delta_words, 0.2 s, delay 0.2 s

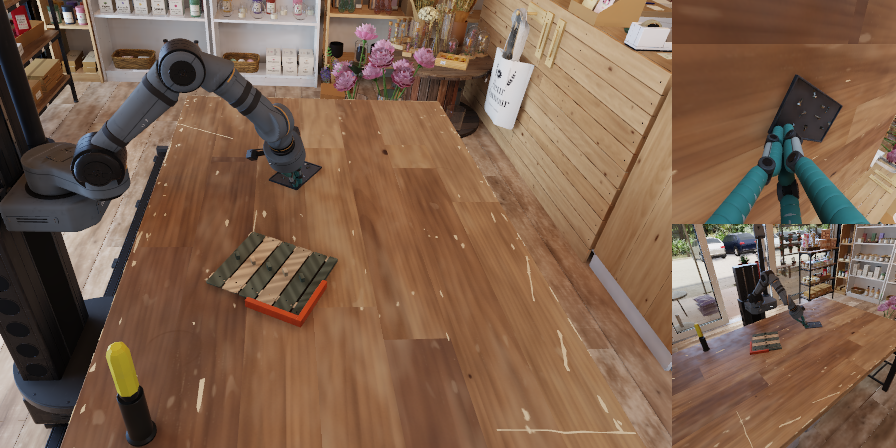R -65 781 1237, 15 85 51, -70 -27 66, 2. Base. Camera 802, 4 60 80, 100 -6 0

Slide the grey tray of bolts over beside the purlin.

R right 4 down 5 near 32 tipnear 1 close 2
